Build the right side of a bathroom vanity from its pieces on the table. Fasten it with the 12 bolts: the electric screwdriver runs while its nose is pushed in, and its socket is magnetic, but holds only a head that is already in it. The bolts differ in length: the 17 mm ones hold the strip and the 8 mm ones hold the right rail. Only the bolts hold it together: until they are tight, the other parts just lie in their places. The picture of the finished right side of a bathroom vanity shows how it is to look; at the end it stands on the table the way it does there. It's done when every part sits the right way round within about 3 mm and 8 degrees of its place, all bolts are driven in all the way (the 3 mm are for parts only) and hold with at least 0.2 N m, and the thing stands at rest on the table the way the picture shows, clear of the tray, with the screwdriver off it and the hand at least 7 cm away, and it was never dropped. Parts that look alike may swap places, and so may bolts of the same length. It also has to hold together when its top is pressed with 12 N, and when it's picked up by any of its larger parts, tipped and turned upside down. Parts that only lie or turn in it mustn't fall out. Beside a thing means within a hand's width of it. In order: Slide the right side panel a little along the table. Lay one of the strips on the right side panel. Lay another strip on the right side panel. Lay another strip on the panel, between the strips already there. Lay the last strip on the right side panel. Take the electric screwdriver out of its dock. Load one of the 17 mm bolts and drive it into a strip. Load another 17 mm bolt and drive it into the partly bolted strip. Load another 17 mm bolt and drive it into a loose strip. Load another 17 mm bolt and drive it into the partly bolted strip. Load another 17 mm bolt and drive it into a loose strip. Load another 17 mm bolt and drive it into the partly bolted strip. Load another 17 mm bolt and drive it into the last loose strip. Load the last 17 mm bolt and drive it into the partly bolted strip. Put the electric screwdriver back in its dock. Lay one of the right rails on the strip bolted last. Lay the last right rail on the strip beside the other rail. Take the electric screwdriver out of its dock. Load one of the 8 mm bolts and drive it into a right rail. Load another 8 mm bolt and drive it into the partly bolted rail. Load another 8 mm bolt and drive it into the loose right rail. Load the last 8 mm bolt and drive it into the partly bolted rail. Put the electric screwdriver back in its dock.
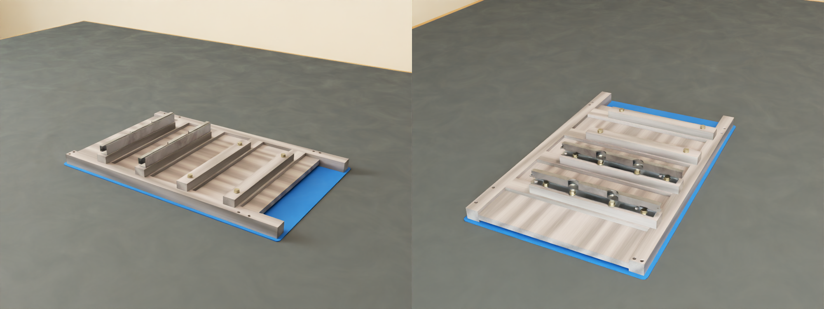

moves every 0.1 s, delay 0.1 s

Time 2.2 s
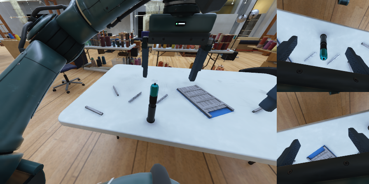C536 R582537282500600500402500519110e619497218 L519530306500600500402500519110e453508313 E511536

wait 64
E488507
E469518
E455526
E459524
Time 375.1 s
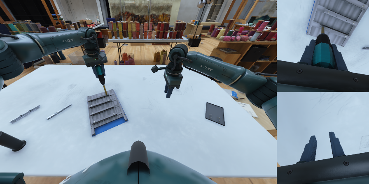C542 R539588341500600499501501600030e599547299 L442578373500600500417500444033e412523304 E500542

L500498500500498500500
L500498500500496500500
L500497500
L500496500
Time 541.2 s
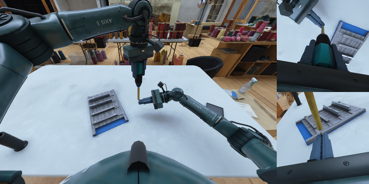C542 R500604341404528500500500600002e596589280 L500559341499600501416500446034e434514307 E500542

L501505500
L500503500
L500503500
L500505500
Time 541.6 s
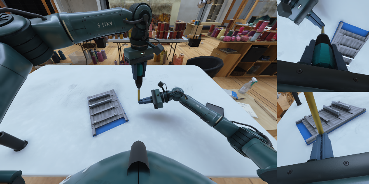C542 R500603341404528500500500600002e596589280 L501560341499600501416500446034e434514307 E500542

R500498500500500501500 L500506499
R499497500500500503500 L500506499
R499497500500500506500 L500505499
R499497500500500510500 L500505500
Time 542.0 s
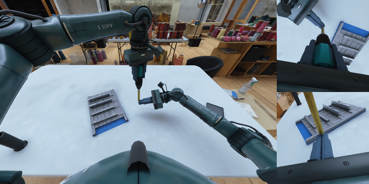C542 R500604341404527500500500600002e596589280 L501562341499600501416500446034e434515308 E500542

R499497501500500513500
R498497500500500514500
R498497500501500514500
R498497500500500511500
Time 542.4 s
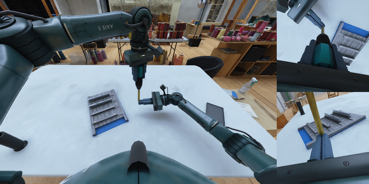C542 R500604342401510500500500600002e592594277 L501562341499600501416500446034e434515308 E500542

R499497500500500507500
L500500499
L500498499
hold
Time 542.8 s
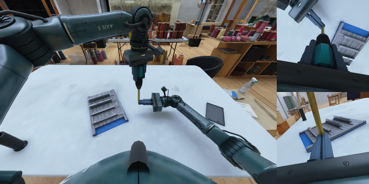C542 R500603342400502500500500600002e589597275 L501562341499600501416500446034e434515308 E500542

hold
L500501499
hold
hold
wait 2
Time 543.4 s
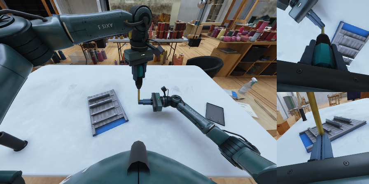C542 R499603342400502500500500600001e589597275 L501561341499600501416500446034e434515307 E500542

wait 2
R500499500500500501514
R500500500500500501508
hold
R502499499 L500498501
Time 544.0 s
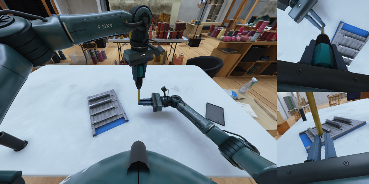C542 R500603342400502500500499600014e589598275 L501561341499600500416500446034e434515308 E500542

R506499500 L500493500
R515500499495500498500 L494487501
R524502498489501495500 L486482503
R533503497479502491500 L472484506
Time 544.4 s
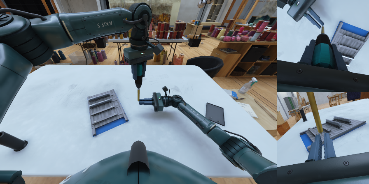C542 R502603341400502500500502600008e591597274 L500559341499600501416500446034e434514307 E500542

R539504496469503487500 L459489509
R542503495462505484500 L452495512
R542503494460508483500 L451499512
R542503494460511483500 L451504511
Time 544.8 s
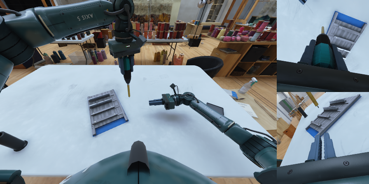C542 R518604340402519500508541591008e605587272 L485555345499600501416500446034e423514305 E500542

R542503494460514483500 L450507512e467506489
R540503495461516483500 L451509511
R540503495462519482500 L452511511
R540503495463522482500 L453516511
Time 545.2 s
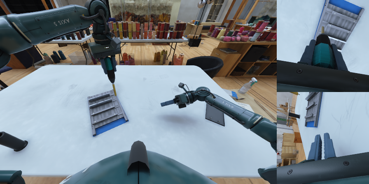C542 R535606337410543500537578550008e617574270 L464558350499600501416500446034e409517301 E500542

R540502494464524483500 L455519510
R540503494466526483500 L464521508
R540503494468528482500 L477521505
R540503494470531482500 L489518502
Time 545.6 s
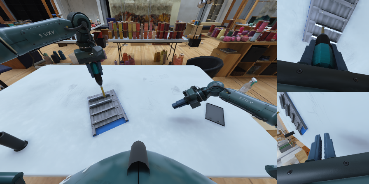C542 R552607335424565501564576489008e624562266 L445566354499600501416500446034e399523296 E500542

R541503494471533482500 L496512501
R541503495474535482500 L500506500
R540503495476536482500 L501504500
R540503495479538482500
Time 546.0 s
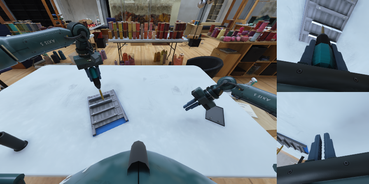C542 R569608332443582502561543433008e627555262 L442573355499600501416500446034e397526296 E500542

R540503495481539482500 L500500499
R540503495484540482500
R540503495487541482500
R540504494490542482500
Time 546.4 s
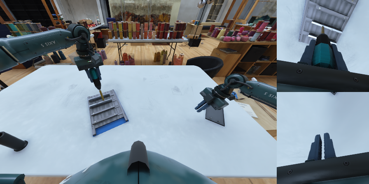C542 R586610330468595502519508402008e629551259 L442574355499600501416500446034e396526296 E500542

R540504494492543482500
R535506494495538485500
R526508495498529488500
R515507497499517493500
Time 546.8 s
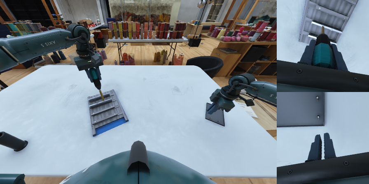C542 R603611328493600502461499408008e630549256 L442574355499600501416500446034e396526296 E500542

R506503499500507497500
hold
R500500500500500500500
hold
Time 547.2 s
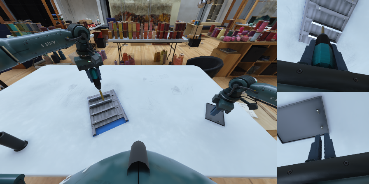C542 R607613327500600502447501415008e631549255 L442573355499600501416500446034e396526296 E500542

hold
L500499500
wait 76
R500502500500501500500 L500499500
R500504500500502500500 L500500501
R501505501500503500500 L500502501
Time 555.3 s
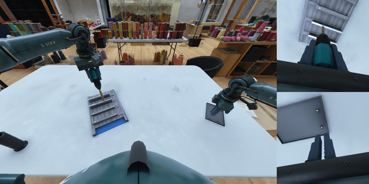C542 R606614327500600501446501416008e630549255 L442574355499600501416500446034e396526296 E500542

R501506501500503500500 L500502501
R501506501500502500500 L500501501
R500506501500502500500
R500506500 L501500500
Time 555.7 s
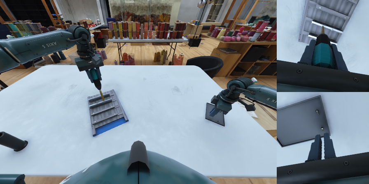C542 R607616328500600501443501418008e630550256 L442575356499600501416500446034e397527296 E500542

R500506500
R501506500500501500500 L500500500
R501506500 L500500500
R500506500 L500501500
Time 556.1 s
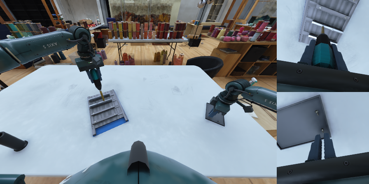C542 R607619328500600501442501419008e630550256 L443575356499600501416500446034e397527296 E500542

R500505500
R500505500e500498502 L500500499
R500506500500501500500 L500500499e499497498
R500504501 L500501499
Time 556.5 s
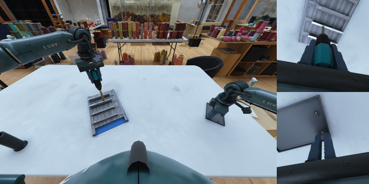C542 R607621328500600501442501419008e630550257 L443575355499600501416500446034e397527296 E500542

R500503500
R500503499 L500502499
R500504500 L500502499
R500503500 L500502499
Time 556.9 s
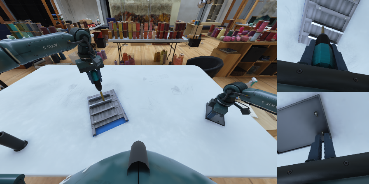C542 R607622328500600501441501419008e630550257 L443577355499600501416500446034e396526296 E500542

R500502500 L500501500
hold
hold
hold
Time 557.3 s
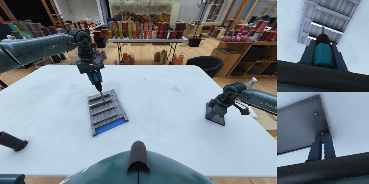C542 R607623328500600501441501419008e630550258 L443578355499600501416500446034e396527296 E500542

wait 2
L501499500
R500501500
L502500499
R500502500 L503500499
hold
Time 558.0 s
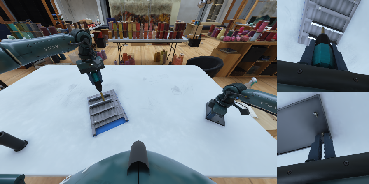C542 R607624328500600501441501419008e630551258 L443578355499600501416499446034e397527296 E500542

hold
R500501500500500500503
R500501500500500500503
hold
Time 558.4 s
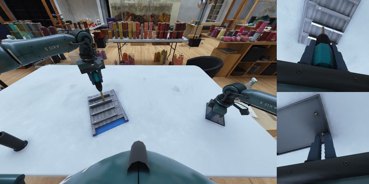C542 R607624328500600501441501419011e630551258 L443578355498600501416499446034e397527296 E500542

R500501499500500500497
hold
R501501500
hold
L500500500
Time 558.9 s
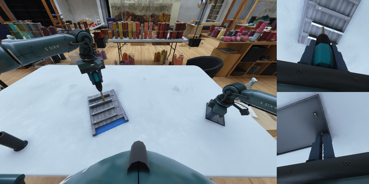C542 R607624328500600501441501419005e630551258 L443578355498600501416499446034e397527296 E500542

L499500500
L498500500
hold
hold
